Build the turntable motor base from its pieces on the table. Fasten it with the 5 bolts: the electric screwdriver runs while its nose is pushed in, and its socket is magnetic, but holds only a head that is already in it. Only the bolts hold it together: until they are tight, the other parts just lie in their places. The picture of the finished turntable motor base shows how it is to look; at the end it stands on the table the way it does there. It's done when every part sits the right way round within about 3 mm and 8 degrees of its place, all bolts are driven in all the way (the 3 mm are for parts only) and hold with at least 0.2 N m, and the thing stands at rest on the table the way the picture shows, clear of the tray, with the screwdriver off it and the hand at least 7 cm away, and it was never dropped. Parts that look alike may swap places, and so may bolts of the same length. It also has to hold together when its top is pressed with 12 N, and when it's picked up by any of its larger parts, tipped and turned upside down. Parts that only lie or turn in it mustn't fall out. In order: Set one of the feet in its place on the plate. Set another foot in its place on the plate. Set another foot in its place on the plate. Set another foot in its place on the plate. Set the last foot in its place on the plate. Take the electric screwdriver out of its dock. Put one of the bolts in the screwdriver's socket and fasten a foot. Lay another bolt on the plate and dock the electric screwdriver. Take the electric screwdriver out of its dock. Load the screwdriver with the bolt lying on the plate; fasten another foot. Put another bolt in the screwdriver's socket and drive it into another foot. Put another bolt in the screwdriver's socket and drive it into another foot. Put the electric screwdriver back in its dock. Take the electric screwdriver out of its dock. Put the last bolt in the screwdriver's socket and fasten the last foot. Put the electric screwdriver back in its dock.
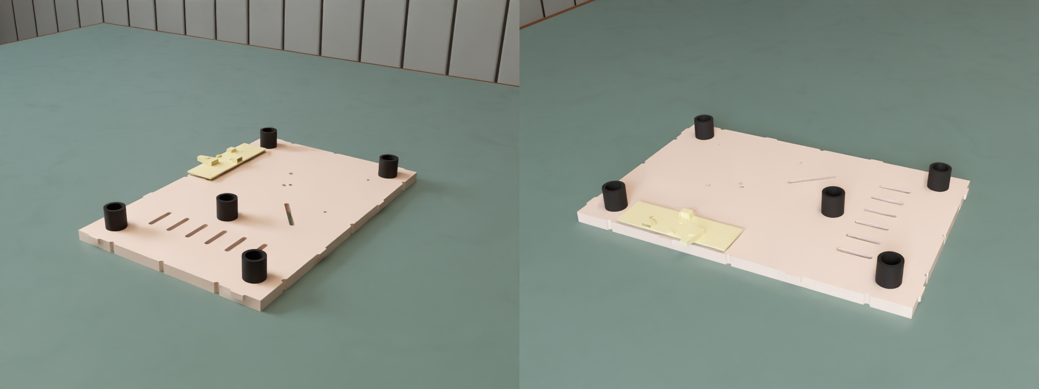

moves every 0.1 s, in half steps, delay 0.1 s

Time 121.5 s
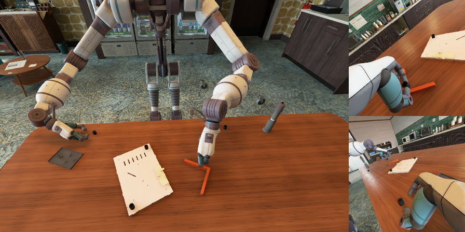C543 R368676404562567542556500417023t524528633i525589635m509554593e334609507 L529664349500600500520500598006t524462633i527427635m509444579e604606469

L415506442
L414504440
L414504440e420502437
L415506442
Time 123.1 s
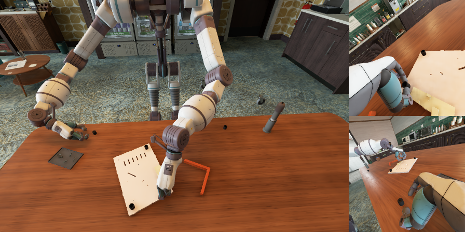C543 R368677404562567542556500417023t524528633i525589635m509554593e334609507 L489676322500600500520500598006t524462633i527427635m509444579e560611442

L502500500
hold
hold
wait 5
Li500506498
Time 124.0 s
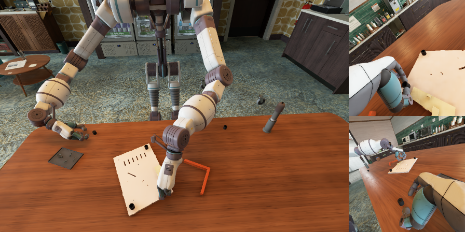C543 R368677404562567542556500417023t524528633i525589635m509554593e334609507 L489676322500600500520500598006t524462633i527427635m509444579e560611442

hold
Lt502495498
hold
hold
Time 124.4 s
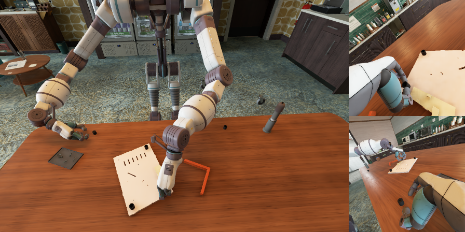C543 R368677404562567542556500417023t524528633i525589635m509554593e334609507 L489676322500600500520500598006t525462633i527427636m509444579e560611442

Lt500495498
hold
hold
hold
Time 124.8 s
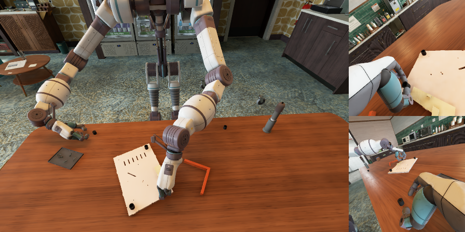C543 R368677404562567542556500417023t524528633i525589635m509554593e334609507 L489676322500600500520500598006t525462633i527427636m509444579e560611442

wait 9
Li501506497
hold
hold
hold
hold
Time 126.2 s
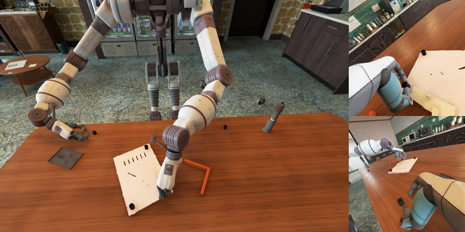C543 R368677404562567542556500417023t524528633i525589635m509554593e334609507 L489676322500600500520500598006t525462633i527427635m509444579e560611442

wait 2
L500504500
L502508498
L502510498
L502510498
L500508500
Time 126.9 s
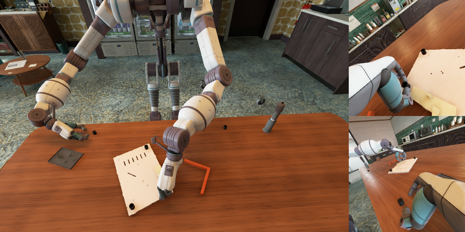C543 R368677404562567542556500417023t524528633i525589635m509554593e334609507 L490678322500600500520500598006t525462633i527427635m509444579e559611442

L500508500
L500506500
Lt500495499i501505497
L502504500t500498500i500503499
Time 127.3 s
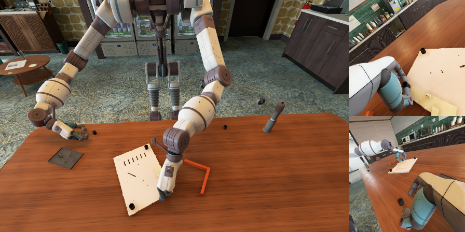C543 R368677404562567542556500417023t524528633i525589635m509554593e334609507 L490679322500600500520500598006t525462633i527427635m509444579e559611442

Lt501500500i500500501
Lt500501500i500499501
Li500499500
Lt500501500
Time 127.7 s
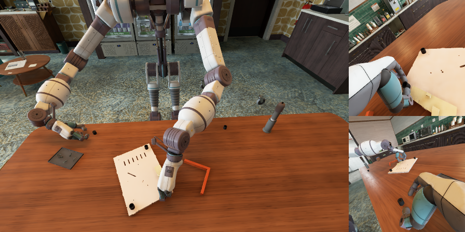C543 R368677404562567542556500417023t524528633i525589635m509554593e334609507 L490679321500600500520500598008t525463633i527426636m509444579e559611442

Lt500502500i500498499
Lt500506500i499494499m500500501
Lt500510500i498487499m500501506
Lt499513502m500502509
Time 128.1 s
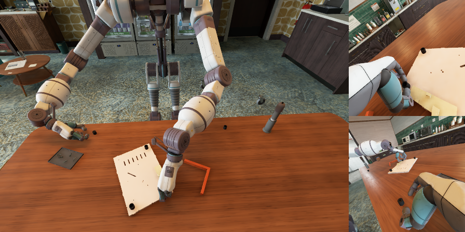C543 R368677404562567542556500417023t524528633i525589635m509554593e334609507 L490679321500600500520500598012t525466632i526422635m509444579e559611442

Lt499511501i499494500m500502509
Lm500500507
Lm500500505
Lt500501501
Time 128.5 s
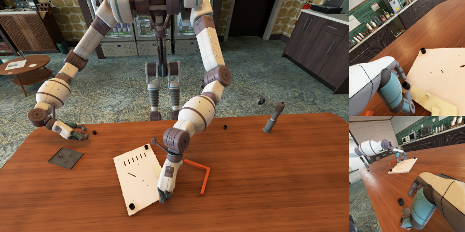C543 R368677404562567542556500417023t524528633i525589635m509554593e334609507 L490679321500600501520499598027t524477632i525413635m509446590e558611442

Lt500500501m500500502
Lt500499501
Lt500498501
Lt500498500
Lt500498500
Lt501498500
Lt501498501
hold
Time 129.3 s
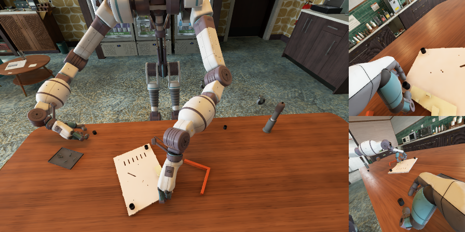C543 R368677404562567542556500417023t524528633i525589635m509554593e334609507 L490679322500600501520499598023t524473633i525413635m509446593e559611442

Lt500499501
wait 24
Lt499500500
hold
hold
hold
Lt500501500
hold
hold
hold
hold
hold
hold
hold
Lt500500501
hold
hold
Lt501500501
L500504500
hold
hold
hold
Lt500501501
hold
R502500500 L500502500
R513498504 L500488500e510494497
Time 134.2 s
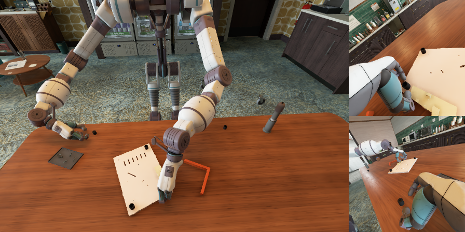C543 R368676404562567542556500417023t524528633i525589635m509554593e334609507 L490679322500600501520499598022t524472633i525413635m509446593e559611442

R526498510 L500470500
R537498515500498500500 L502440500
R541504516 L505420505t500501499i500498500
R532514513e505506509 L519420521500496500500t500500499
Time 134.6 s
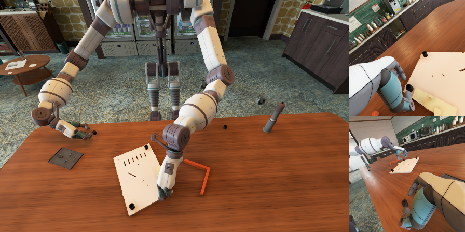C543 R375676406561567542557500418023t524528633i525589635m509554593e334610510 L490669322500600500520500598023t524473634i525413635m509446593e563609441

R519526507 L538436541500494500500t500499499
R509526505 L555466561502492500500
R507522503t500502500i500498500 L567488571502490500500e578512553
Rt500505500i500495500 L570502577502488500500
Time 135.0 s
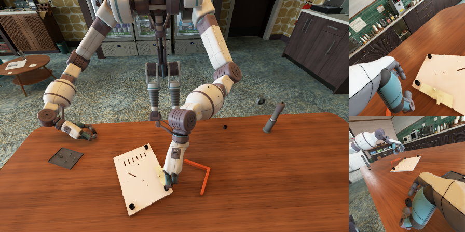C543 R377681408561567542557500418023t524528633i525588635m509554593e336611510 L500660332500600500514500599023t524472633i525411635m509446593e576609449

L570504579502488500500
Ri501495500 L570504577502488500500
Rt500502500i501495500 L570504579502488500500
Ri501495500 L570504579502488502500
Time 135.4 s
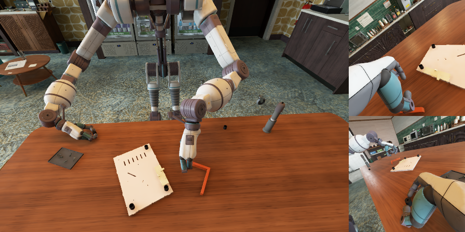C543 R377681408561567542557500418015t524533633i526582635m509554593e336612510 L514660348500600499506501600023t524472633i525411635m509446593e591612463

Rt500502500i501495500 L570504579502488500500e569492571
Rt500503500i500495500 L570504579502488500500
Rt500504500i500495500 L568504579502490500500
Rt500504500i500495500 L568506579502490500500
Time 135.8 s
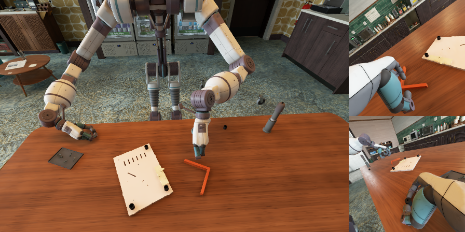C543 R377681407561567542557500418010t524535633i526576635m509554593e336612510 L527660361500600499499501600023t524472633i525411635m509446593e601611473

Rt500503500i501495500 L570504577502488500500
Rt500499499i500499499 L570502577502488500500
Rt500501498i500498498m500500498 L570504577502488500500e561466572
Rt500504497i500496497m500499496 L568502577502488500500
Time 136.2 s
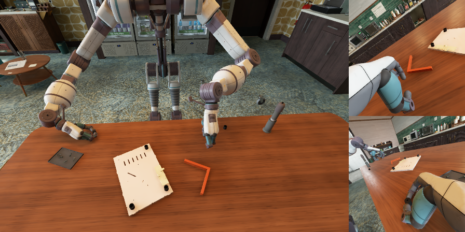C543 R377681408561567542557500418007t524536633i527574635m509554593e336612510 L542661379500600499490501599023t524472633i525411635m509446593e617605493

Ri501496498 L568502577502488500500
Rt501505499i501495498m500500496 L568502577502490500500
Rm500500496 L570504577502490500500
Rm500500496 L570502577502488500500
